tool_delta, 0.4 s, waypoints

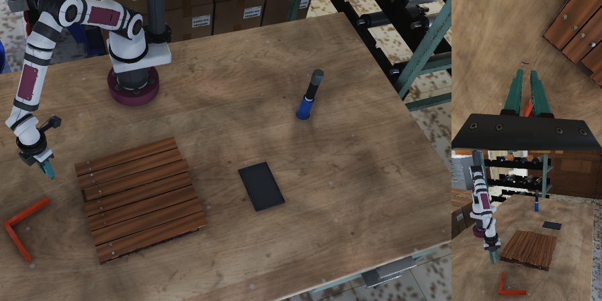R -411 1147 613, 0 100 0, 80 0 -60, 14. Camera 1210, 7 85 52, 100 -8 0

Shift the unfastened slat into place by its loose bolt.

R511572475499498446504
